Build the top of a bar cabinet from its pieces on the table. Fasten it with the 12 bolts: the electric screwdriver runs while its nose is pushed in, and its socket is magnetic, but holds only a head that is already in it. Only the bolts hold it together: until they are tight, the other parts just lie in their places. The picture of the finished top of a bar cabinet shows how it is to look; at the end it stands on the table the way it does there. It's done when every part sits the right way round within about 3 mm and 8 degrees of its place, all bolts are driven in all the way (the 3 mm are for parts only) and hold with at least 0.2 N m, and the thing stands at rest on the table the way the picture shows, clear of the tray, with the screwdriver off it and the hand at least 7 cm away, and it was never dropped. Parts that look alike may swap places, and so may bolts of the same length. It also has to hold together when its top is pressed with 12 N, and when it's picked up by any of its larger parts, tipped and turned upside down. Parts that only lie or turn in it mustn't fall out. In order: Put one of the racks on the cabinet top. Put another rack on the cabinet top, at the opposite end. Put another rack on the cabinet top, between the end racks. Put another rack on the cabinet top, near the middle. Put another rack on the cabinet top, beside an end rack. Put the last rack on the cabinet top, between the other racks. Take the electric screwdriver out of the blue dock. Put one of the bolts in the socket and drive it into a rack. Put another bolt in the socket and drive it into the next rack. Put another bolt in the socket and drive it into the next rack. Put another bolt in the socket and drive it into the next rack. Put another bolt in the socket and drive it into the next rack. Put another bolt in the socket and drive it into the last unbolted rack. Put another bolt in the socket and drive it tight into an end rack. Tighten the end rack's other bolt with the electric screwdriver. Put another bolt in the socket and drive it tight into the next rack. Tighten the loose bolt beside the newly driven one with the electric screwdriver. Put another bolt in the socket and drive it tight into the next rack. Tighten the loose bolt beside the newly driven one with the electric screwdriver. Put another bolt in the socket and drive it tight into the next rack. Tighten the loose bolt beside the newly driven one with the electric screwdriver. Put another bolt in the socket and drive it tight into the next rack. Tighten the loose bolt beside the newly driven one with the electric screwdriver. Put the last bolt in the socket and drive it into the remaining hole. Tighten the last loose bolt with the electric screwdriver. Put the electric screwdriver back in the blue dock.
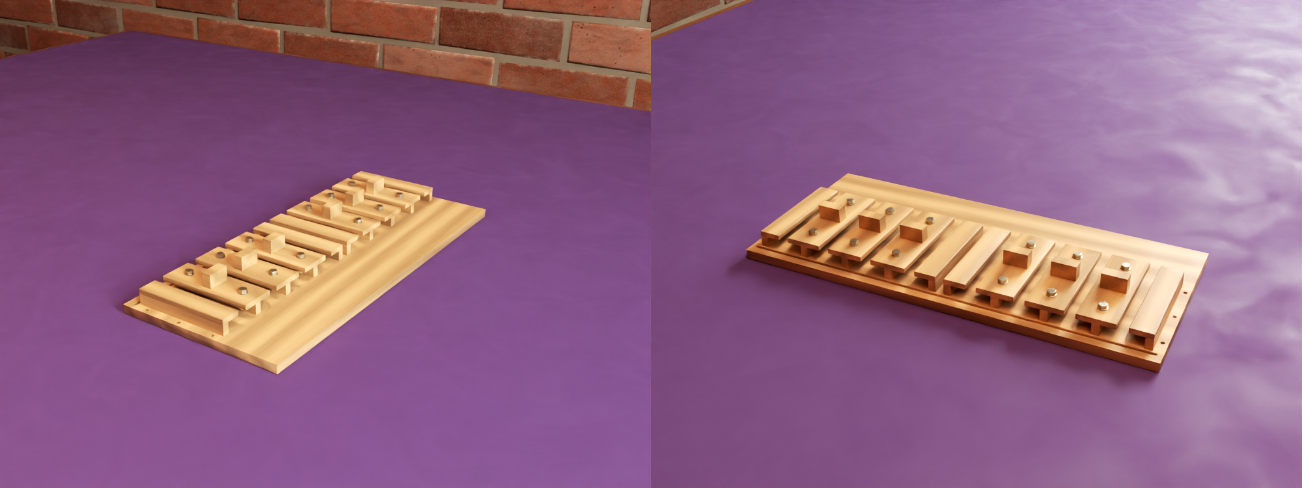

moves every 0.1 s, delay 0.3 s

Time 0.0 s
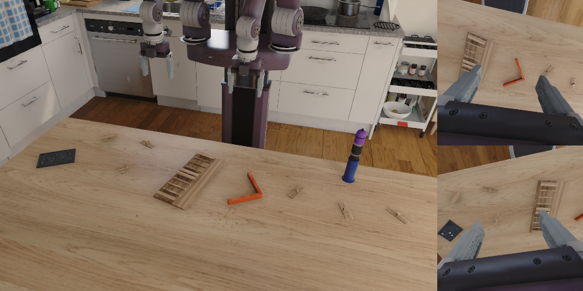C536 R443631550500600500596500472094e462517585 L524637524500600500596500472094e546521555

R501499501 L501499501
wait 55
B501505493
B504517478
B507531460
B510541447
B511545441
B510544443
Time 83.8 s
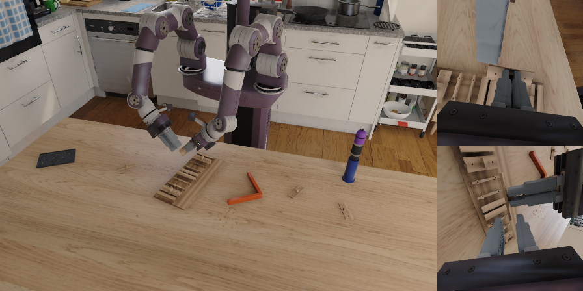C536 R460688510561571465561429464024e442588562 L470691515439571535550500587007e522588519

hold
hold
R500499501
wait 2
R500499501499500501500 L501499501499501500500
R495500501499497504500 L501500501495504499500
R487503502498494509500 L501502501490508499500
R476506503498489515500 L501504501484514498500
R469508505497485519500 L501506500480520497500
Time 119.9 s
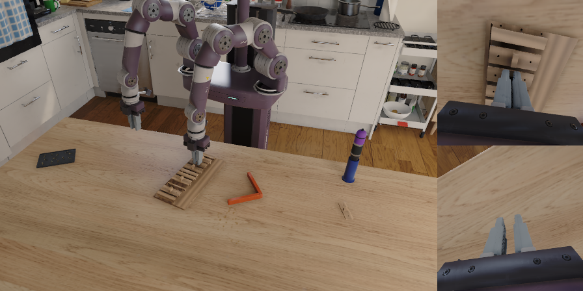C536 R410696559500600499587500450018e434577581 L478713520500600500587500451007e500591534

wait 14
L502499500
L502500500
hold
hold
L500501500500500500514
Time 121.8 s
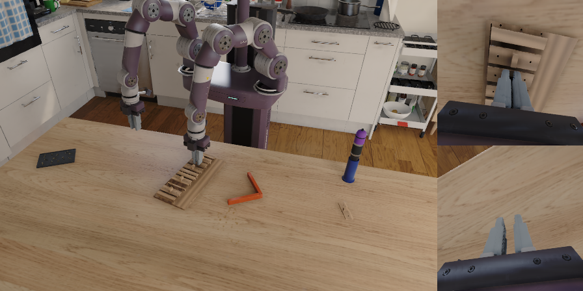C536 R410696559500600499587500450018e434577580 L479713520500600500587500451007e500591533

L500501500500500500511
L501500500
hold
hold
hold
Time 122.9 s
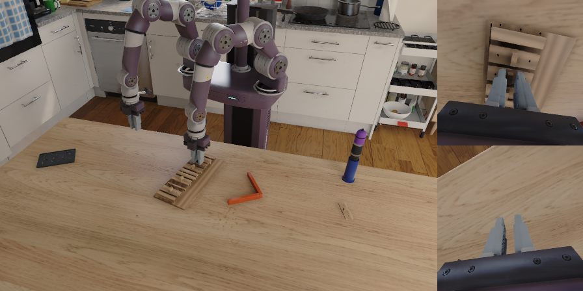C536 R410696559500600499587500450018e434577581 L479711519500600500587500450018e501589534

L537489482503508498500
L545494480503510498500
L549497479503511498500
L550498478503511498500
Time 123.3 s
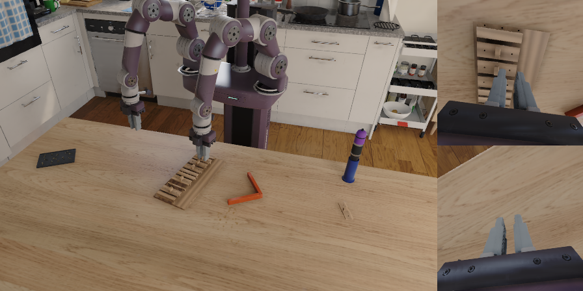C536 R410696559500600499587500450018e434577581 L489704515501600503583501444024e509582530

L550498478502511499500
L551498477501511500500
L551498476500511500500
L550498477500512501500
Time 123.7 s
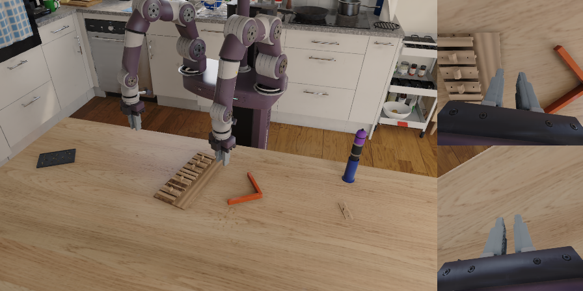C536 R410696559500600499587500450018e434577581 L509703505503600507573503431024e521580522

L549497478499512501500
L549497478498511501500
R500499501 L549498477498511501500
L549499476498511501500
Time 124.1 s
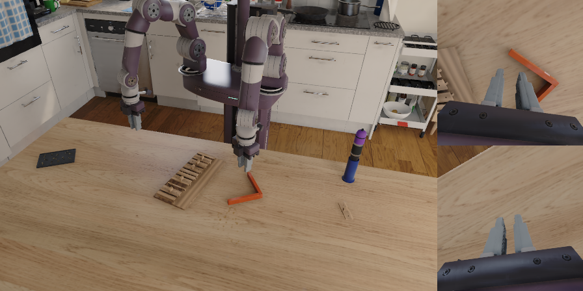C536 R410696559500600499587500450018e434577581 L529702495501600507560505420024e536580515

L549499476498511500500
L549498477497511499500
L549498478497511499500
L549498478497512499500
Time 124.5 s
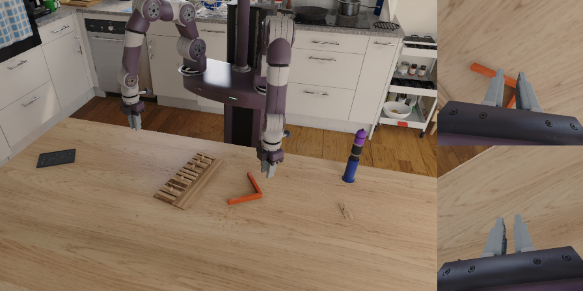C536 R410696559500600499587500450018e434577581 L550701485499600505546504412024e551580511

L549497478498512499500
L549497478498511499500
L549497478498511500500
L550497479499511499500
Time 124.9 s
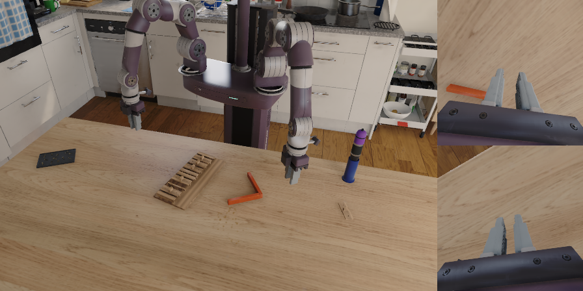C536 R410696559500600499587500450018e434577581 L570701476499600501531502405024e564583509

L549497479499511499500
L548499479499511499500
L546502479500510499500
L540507481500507499500
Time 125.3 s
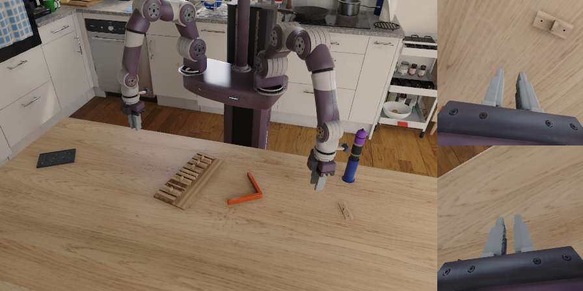C536 R410696559499600499587500450018e434577581 L590700467499600500515501401024e575588507

L532511484499505499500
L521511490
L511507495
L505503498
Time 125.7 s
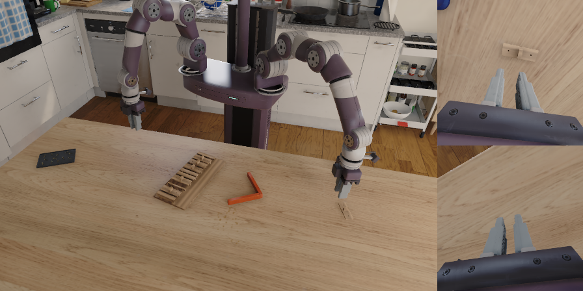C536 R410696559499600499587500450018e434577581 L607702459499600501504501400024e585597504

hold
hold
hold
hold
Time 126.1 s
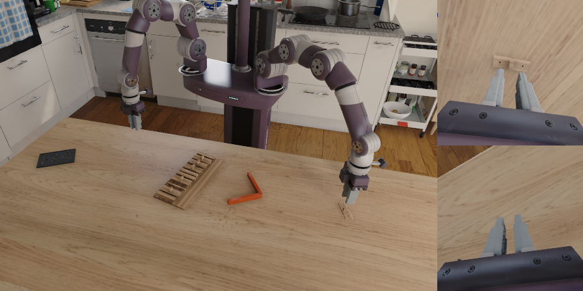C536 R410696559499600499587500450018e434577581 L610704457500600500504500400024e586601503

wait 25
L499500501
L500504501
L500509501
L501515501500499500500
L501519501
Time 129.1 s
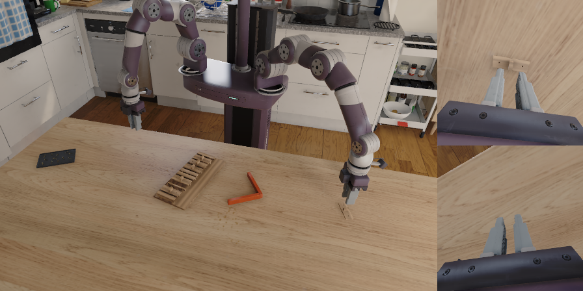C536 R410696559499600499587500450018e434577581 L610705457500600500504500400024e586602503

L500519502
L500516501
L500510501
L500506502
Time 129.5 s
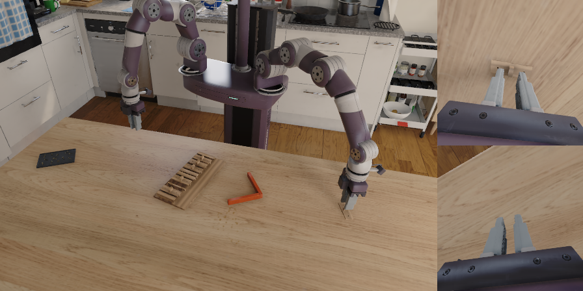C536 R410696559499600499587500450018e434577581 L611713457500600501504501400024e587608501

hold
hold
L500498501500500500476
hold
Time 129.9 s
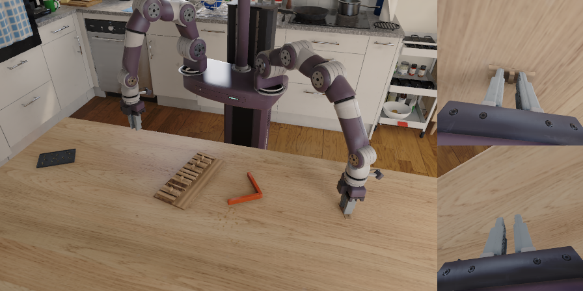C536 R410696559499600499587500450018e434577581 L611717457500600500504500400024e588610501

hold
L499499501
hold
hold
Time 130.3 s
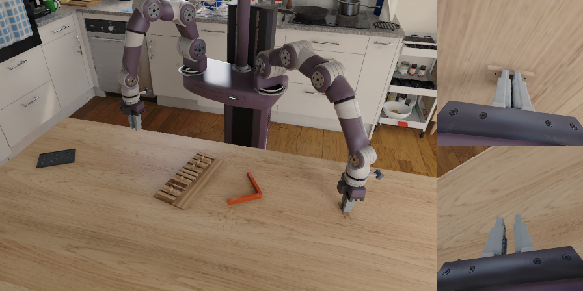C536 R410696559499600499587500450018e434577581 L611717457500600500504500400007e588610501

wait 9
L500498501
L500492501
L499484501
L493476502500498500500
L483474504500496500500
L469480507500494500500
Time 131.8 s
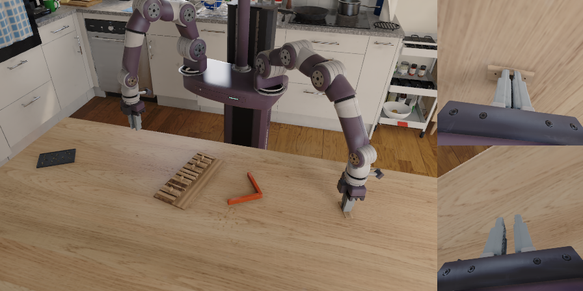C536 R410696559499600500587500450018e434577581 L611714457500600500504500400007e587608501

L457488510500492500500
L450494512501490500500
L447497513501490501500
L445499513500489501500
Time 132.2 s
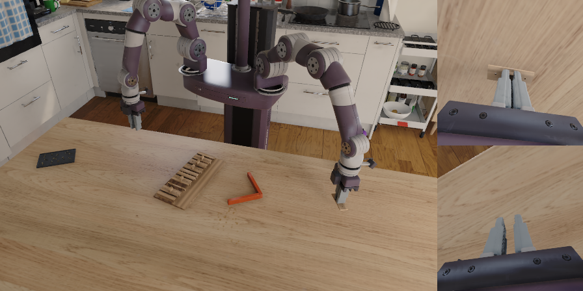C536 R410696559499600500587500450018e434577581 L599706459501600499513499401007e580597503

L443498512500489501500
L443496511500489501500
L443495511500489501500
L444497512500489501500
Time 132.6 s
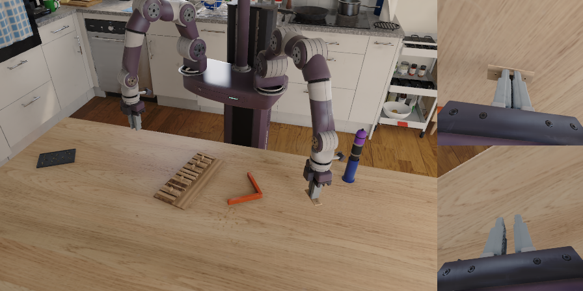C536 R410696559499600500587500450018e434577581 L576705464501600500529500404007e567591503

L444498512500489501500
L445498513501489501500
L445498513501490501500
L445497512500490501500
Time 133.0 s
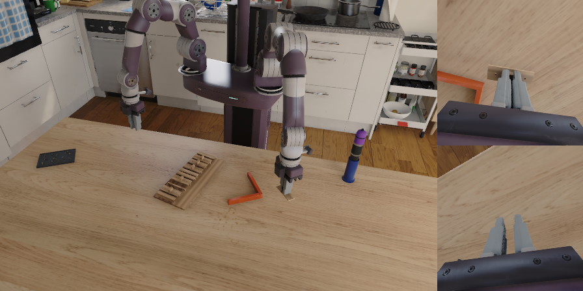C536 R410696559499600500587500450018e434577581 L552704468501600499544499410007e552587505

L444497511500489501500
L444498511500489501500
L444499512500489501500
L444498512500489501500
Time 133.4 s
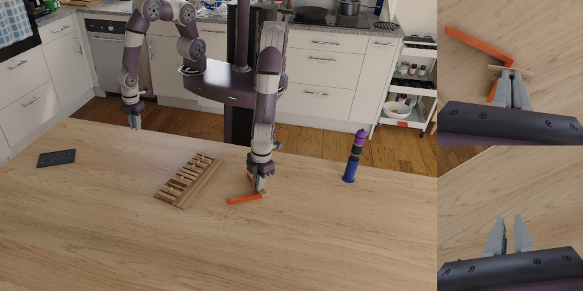C536 R410696559499600499587500450018e434577581 L529703473501600500557499418007e538586508

L444498512500489501500
L445498512500489501500
L444498511500489502500
L443498512500489502500
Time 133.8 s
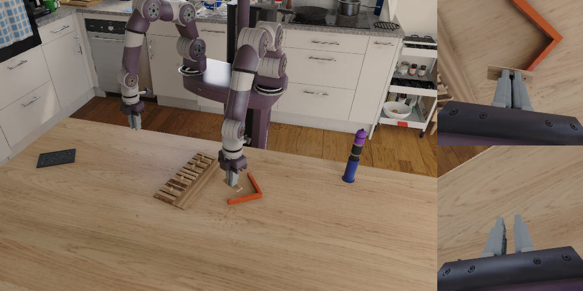C536 R410696559499600499587500450018e434577581 L506703478501600500569499428007e523587512

L444499512500489501500
L445500511500490501500
L448501510500491501500
L455505509500493501500
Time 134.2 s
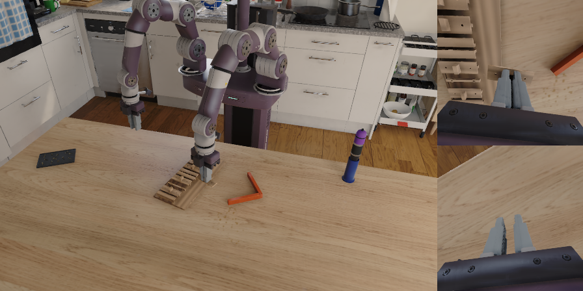C536 R410696559499600499587500450018e434577581 L482703483501600500580499440007e510591516

L464509507500495501500
L477510505500497501500
L487508502
L495504501
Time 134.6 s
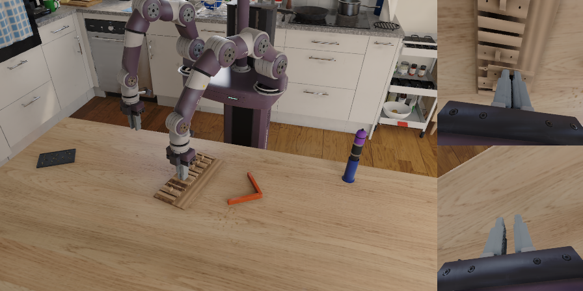C536 R410696559499600499587500450018e434577581 L463705486501600500586499449007e500598519

hold
hold
hold
L500499500
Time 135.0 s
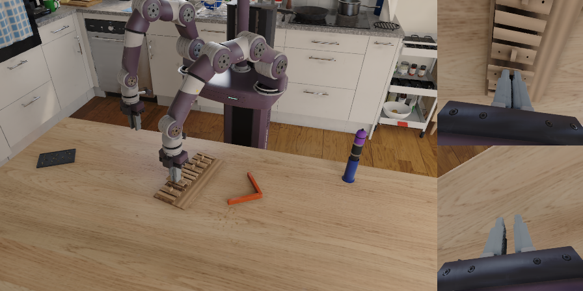C536 R410696559500600499587500450018e434577581 L460707487500600500587500450007e498601520

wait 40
L501500500
L501503500
L502507500
L502510499
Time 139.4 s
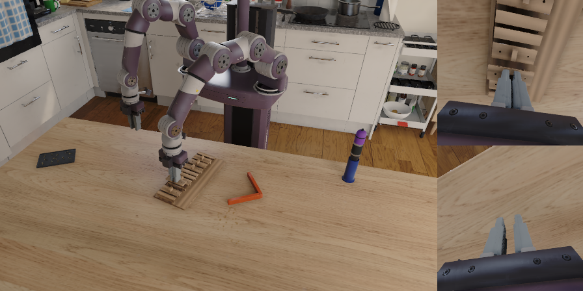C536 R410696559500600499587500450018e434577581 L459707487500600500587500450007e498602520

L501510499
L500508499
L500505500499499501500
L501503500
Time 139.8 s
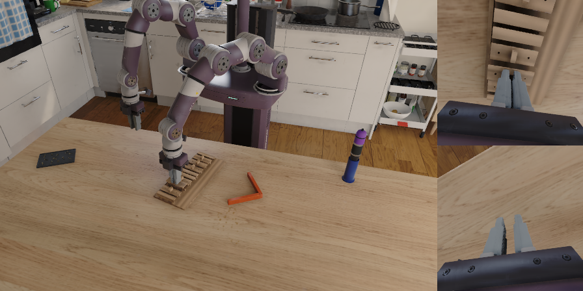C536 R410696559500600499587500450018e434577581 L460711486500600500587500450007e497605519

L502501501500500500500
hold
hold
L501501500
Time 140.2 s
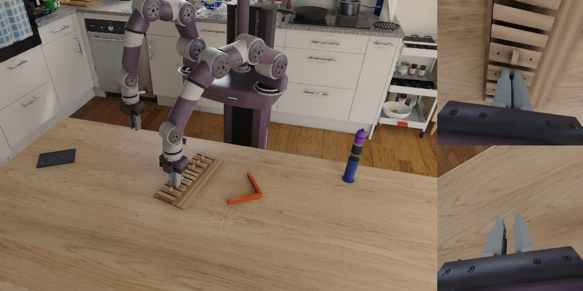C536 R410696559500600499587500450018e434577581 L459713486499600499587500451007e497606519

hold
hold
hold
hold
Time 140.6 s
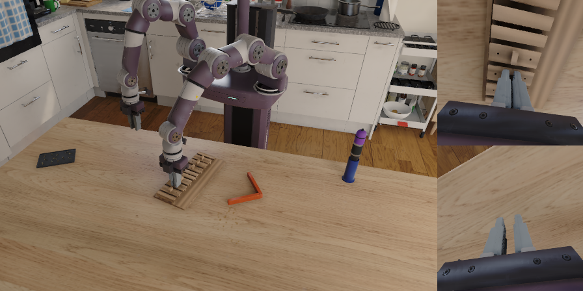C536 R410696559500600499587500450018e434577581 L460713486500600500587500450007e497606519

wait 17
L501501500500500500514
L501501500500500500511
hold
hold
hold
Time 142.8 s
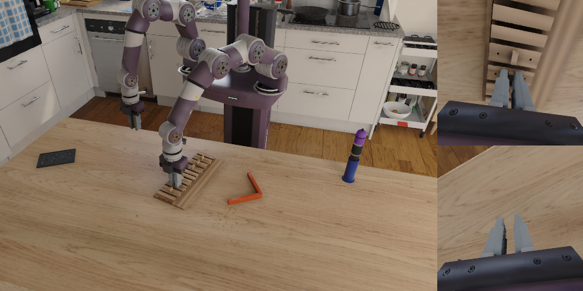C536 R410696559500600499587500450018e434577581 L459713486500600500587500450017e497607519

hold
L501496501
L501491501
L504485501
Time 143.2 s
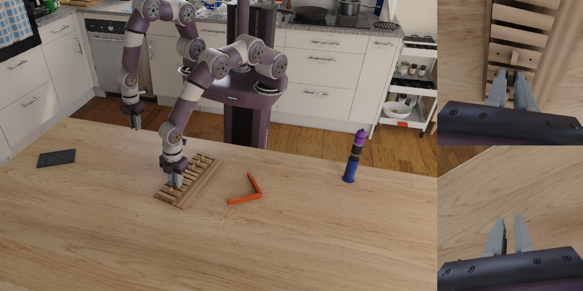C536 R410696559500600499587500450018e434576581 L459713486500600500587500450018e497607519

L511479500
L523478500
L537482500
L547488501
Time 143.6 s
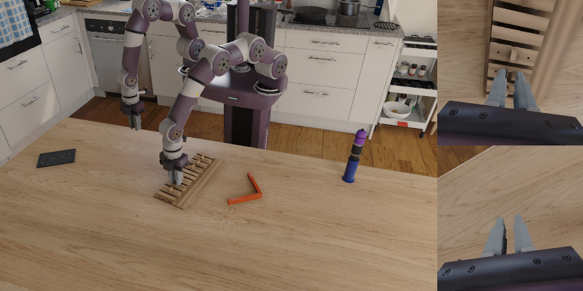C536 R410696559500600499587500450018e434577581 L461708486500600500587500450018e498601519

L553492501
L556494501
L557494500
L557494500
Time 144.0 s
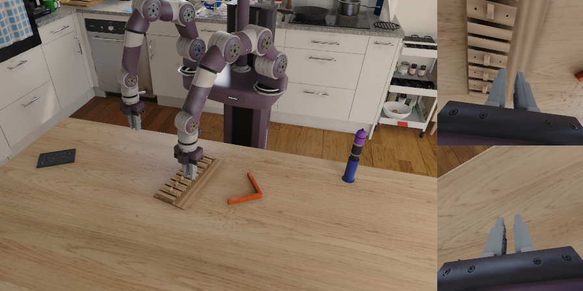C536 R410696559500600499587500450018e434577581 L479702486499600500587500450018e508590519

L557495501
L557495502
L557493501
L555492501
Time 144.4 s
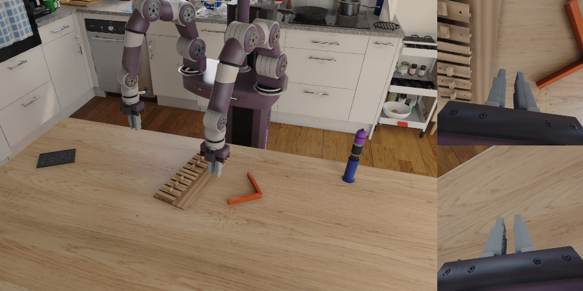C536 R410696559500600499587500450018e434577581 L502700486499600500587501450018e522583517

L553492503
L547494504
L535495502
L522497501
